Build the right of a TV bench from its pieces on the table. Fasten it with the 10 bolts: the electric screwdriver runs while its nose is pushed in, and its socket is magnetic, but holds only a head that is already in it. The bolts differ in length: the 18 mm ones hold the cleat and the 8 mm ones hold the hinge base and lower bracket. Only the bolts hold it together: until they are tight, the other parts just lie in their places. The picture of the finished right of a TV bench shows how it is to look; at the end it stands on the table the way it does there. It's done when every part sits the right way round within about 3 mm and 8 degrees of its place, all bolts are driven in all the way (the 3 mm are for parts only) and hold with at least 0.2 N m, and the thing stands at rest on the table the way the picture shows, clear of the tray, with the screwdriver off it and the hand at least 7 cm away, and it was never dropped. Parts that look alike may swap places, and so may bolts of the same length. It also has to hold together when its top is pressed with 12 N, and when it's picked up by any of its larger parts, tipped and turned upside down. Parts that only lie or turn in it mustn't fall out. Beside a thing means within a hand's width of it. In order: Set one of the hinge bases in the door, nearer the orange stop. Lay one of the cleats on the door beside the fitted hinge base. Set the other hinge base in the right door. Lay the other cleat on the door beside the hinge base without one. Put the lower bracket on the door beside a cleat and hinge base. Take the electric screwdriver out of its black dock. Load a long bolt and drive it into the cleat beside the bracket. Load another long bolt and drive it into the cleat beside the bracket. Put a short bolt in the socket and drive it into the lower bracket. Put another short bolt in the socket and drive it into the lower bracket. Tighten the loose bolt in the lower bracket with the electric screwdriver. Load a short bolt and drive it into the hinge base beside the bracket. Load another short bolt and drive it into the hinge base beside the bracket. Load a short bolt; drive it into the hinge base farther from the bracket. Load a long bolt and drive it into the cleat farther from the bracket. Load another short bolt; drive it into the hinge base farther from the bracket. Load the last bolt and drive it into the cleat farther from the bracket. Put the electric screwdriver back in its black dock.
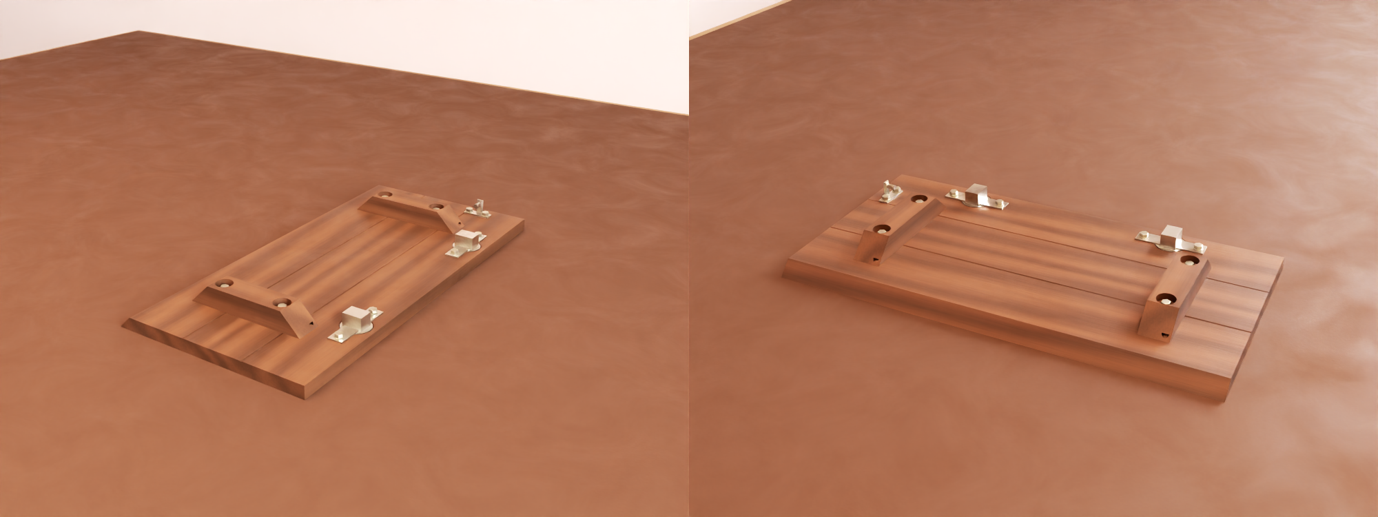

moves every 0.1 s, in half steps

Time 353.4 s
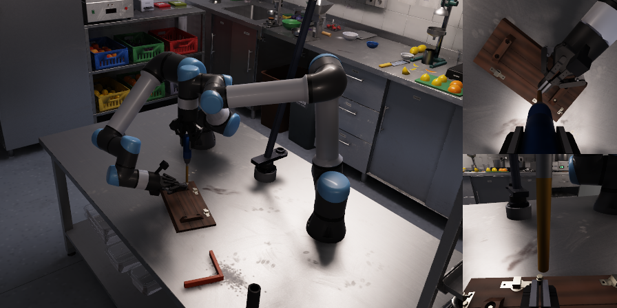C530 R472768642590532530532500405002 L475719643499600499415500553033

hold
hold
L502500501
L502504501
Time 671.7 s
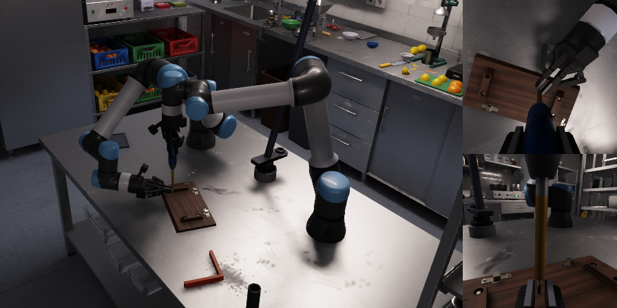C530 R459769636599511497497498400010 L461723636499600501438499578033

hold
hold
hold
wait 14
R496500499 L501498498
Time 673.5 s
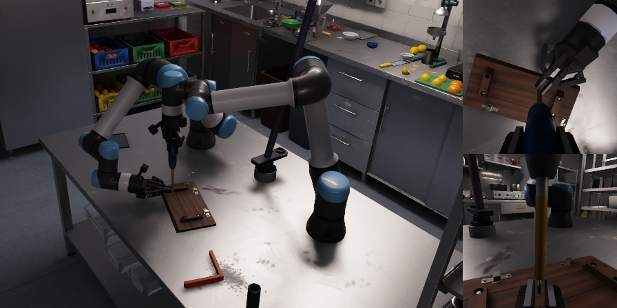C530 R459769636599511497497498400010 L461723636500600501438499578033

R482498500 L505500491
R475500502500500506500 L510500479
R483506501502500520500 L515502468
R494512500502500531500 L518502460
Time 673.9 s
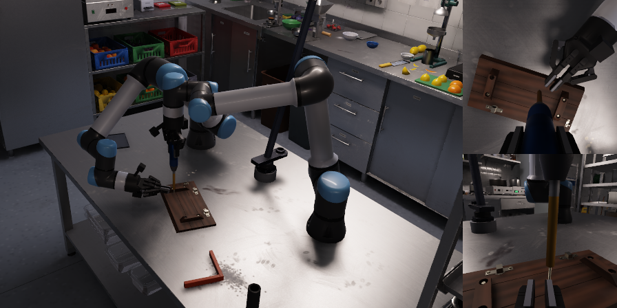C530 R455769637599517497497498400010 L463724632499600501438499578033

R503514500503500537500 L521502454
R506516500503500539500 L522502450
R508516499503500539500 L524502450
R508516499503500534500 L527504444
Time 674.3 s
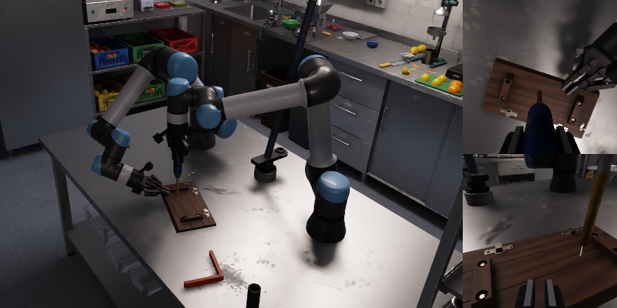C530 R455773637592540498498500400010 L468724623499600501438499578033

R506518500500502524500 L534506429498500499500
R503520500500502513500 L534510426
L529514438
L523520454
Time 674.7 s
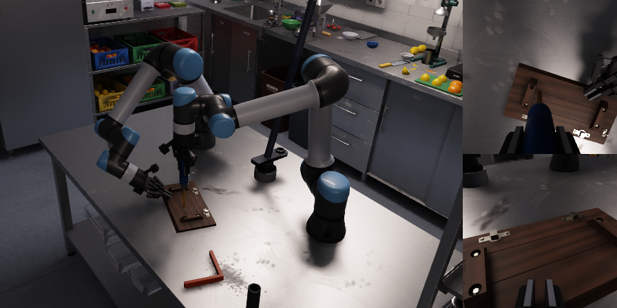C530 R456777636585552497497500400010 L475727608500600501438499578033

L511522478
L502520494
hold
L499500502
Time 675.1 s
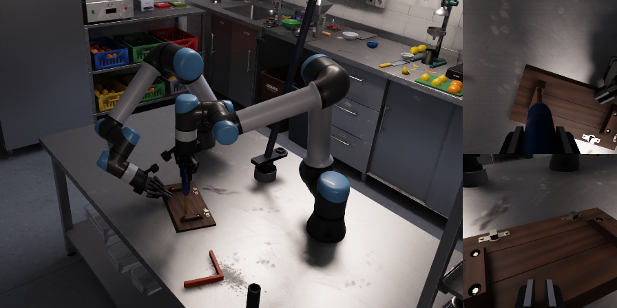C530 R456776636585553497497500400010 L477731604500600501438499578033

hold
hold
hold
hold
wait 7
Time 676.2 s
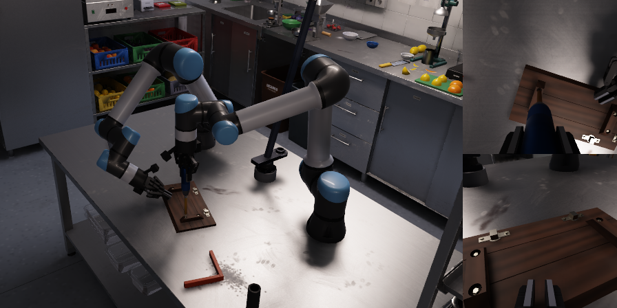C530 R456776636585553497497500400010 L477731604500600501438499578033

hold
hold
L502498501497500500500
hold
hold
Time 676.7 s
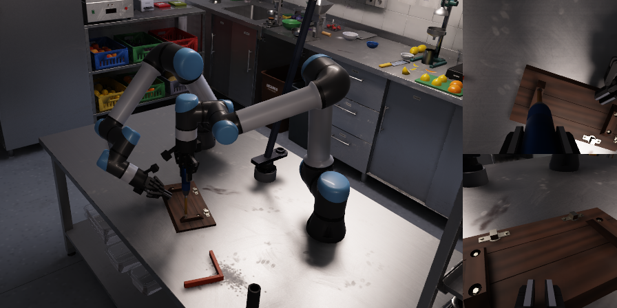C530 R456776636585553497497500400010 L477731604500600499438500578033

hold
L500500500
hold
L499502502
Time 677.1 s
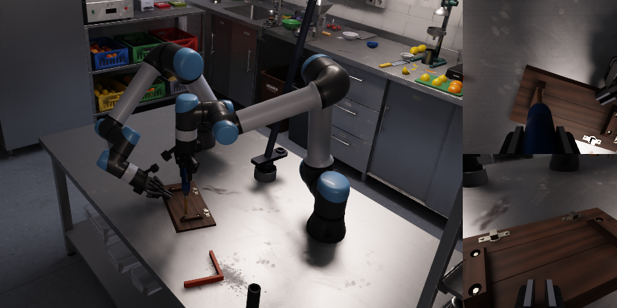C530 R456776636585553497497500400010 L477731604500600500438500578033

hold
L500502500
hold
L500500500
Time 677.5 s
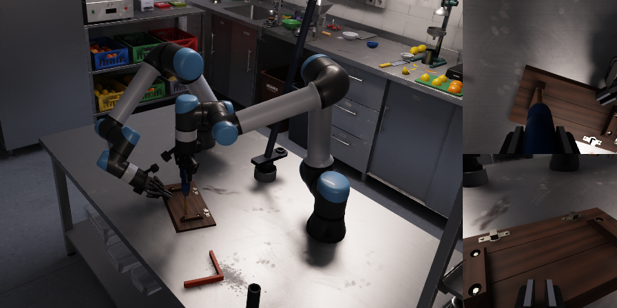C530 R456776636585553497497500400010 L477732605500600500438500578033

L500500500
L500502500
L500502500
L500502500
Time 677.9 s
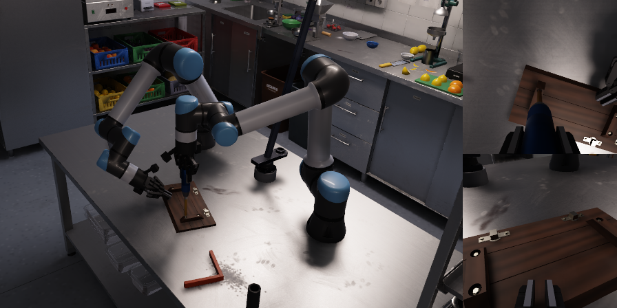C530 R456776636585553497497500400010 L477733605500600500438500578033

L500502500
L500504500
L500504500
L500502500
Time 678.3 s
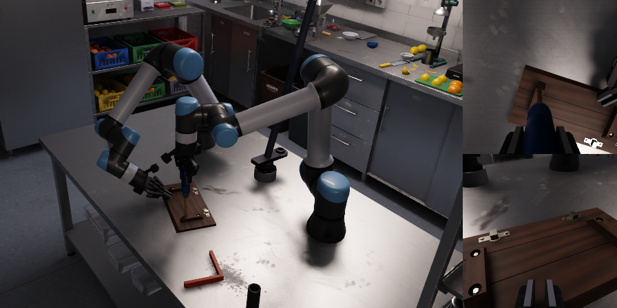C530 R456776636585553497497500400010 L477734605500600500438500578033

L500500500
L500502500
hold
L500502500
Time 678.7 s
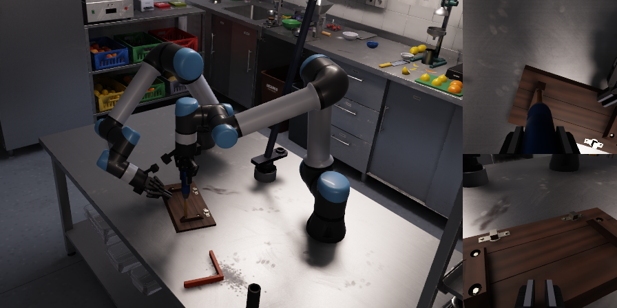C530 R456776636585553497497500400010 L477735605500600500438500578033

hold
L501500498
L501502498
hold
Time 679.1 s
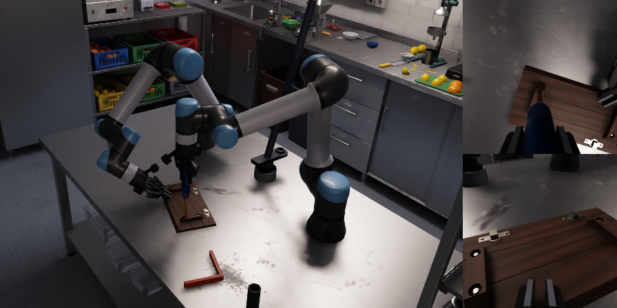C530 R456776636585553497497500400010 L477735604500600500438500578033

L500498500500500500500
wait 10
R500502500 L500502500
R500504500 L500506500
R500506500 L500510500
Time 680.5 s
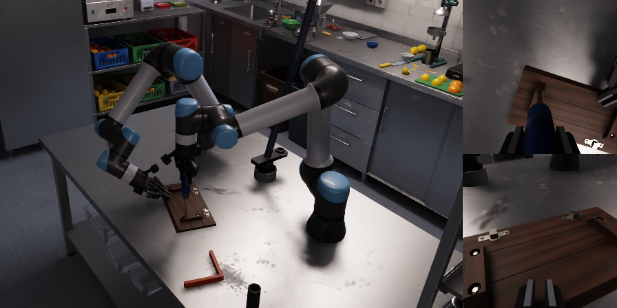C530 R456777636585553497497500400010 L477735604500600500438500578033

R500506500 L500510500
R500508500
R500508500 L500508500
R500508500
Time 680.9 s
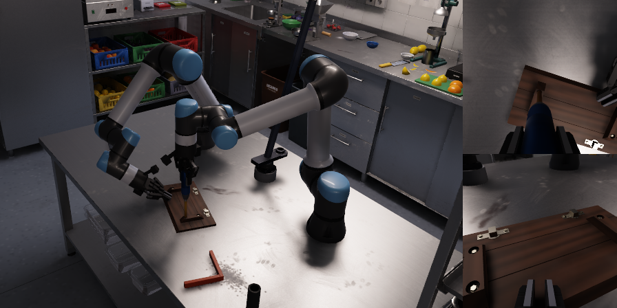C530 R456778636585552497497500400010 L477736604500600500438500578033

hold
L500510500
hold
R500506500
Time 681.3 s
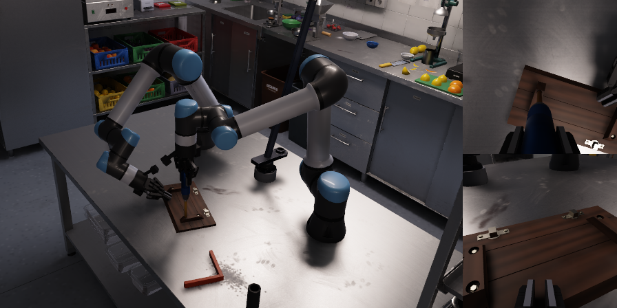C530 R456778636585552497497500400010 L477736604500600500438500578033

hold
hold
L502510501
hold
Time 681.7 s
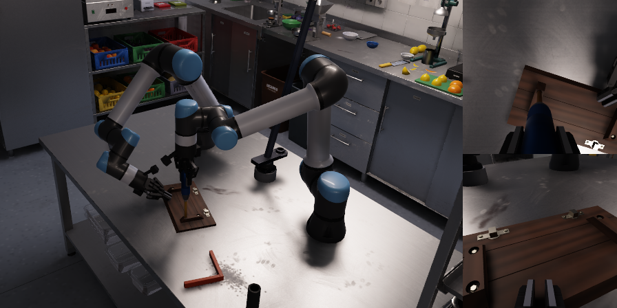C530 R456778636585552497497500400010 L477736604500600500438500578033

hold
hold
R500508500
L500510500
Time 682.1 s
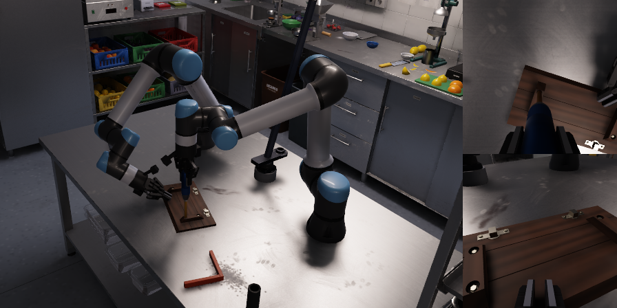C530 R456778636585552497497500400010 L477736605500600500438500578033

R500506500
hold
hold
hold
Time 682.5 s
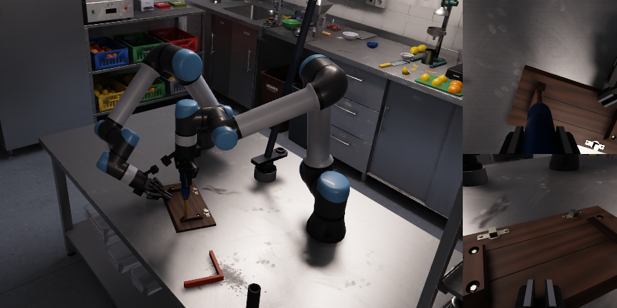C530 R456778636585552497497500400010 L477736605500600500438500578033

hold
hold
hold
hold
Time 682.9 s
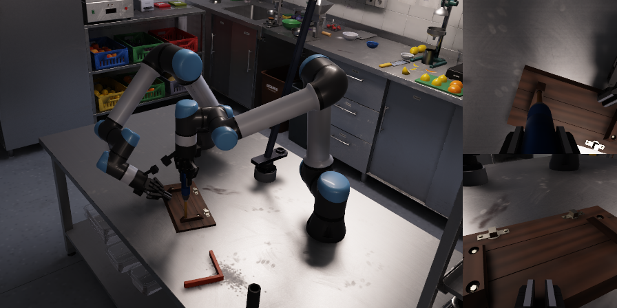C530 R456778636585552497497500400010 L477736605500600500438500578033

hold
hold
hold
hold
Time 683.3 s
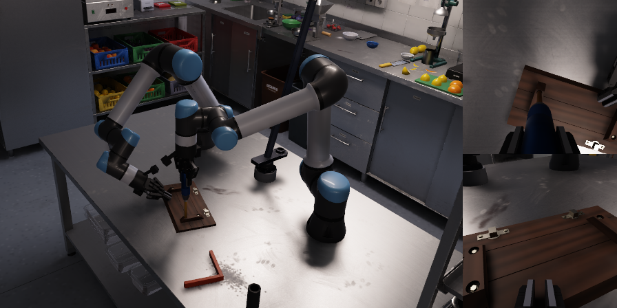C530 R456778636585552497497500400010 L477736605500600500438500578033

hold
L500510500
hold
hold
